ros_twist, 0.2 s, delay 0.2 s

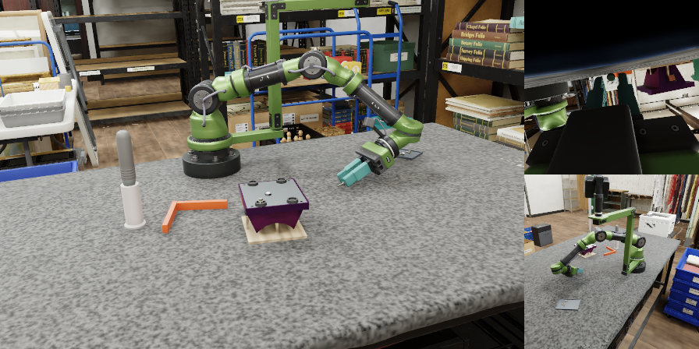R 283 290 20, 3 -88 -47, 100 3 0, 20. Camera 1345 -289 467, -89 29 -34, 33 94 -4

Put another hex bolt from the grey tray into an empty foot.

twist: {linear: {x: 0.000, y: 0.000, z: 0.000}, angular: {x: 0.00, y: 0.00, z: 0.00}}
gripper: {position: 0.000}
